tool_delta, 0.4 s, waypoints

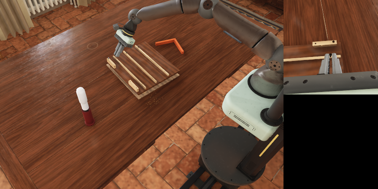R -138 881 1013, -47 82 -32, -60 -3 80, 6. Base. Camera 963, 0 77 63, 100 0 0

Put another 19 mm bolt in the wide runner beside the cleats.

R497500501500500500494 B500500500
